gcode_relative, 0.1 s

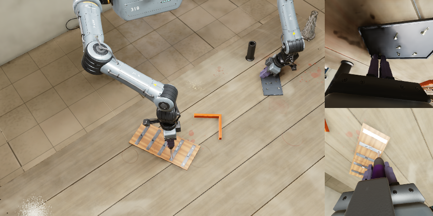R 551 -78 173, 0 0 -100, 98 -17 0, 33. L 242 511 20, -27 -38 -88, 82 -58 0, 10. Base. Camera 1356 -250 1563, -57 11 -81, 28 96 -7

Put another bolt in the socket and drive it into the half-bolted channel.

T1 G91 G1 X0.2 Y-0.6 Z-0.6 A0.0 B0.0 C0.0 S0.0
T2 G91 G1 X0.0 Y0.0 Z0.0 A0.0 B0.0 C0.0 S9.9
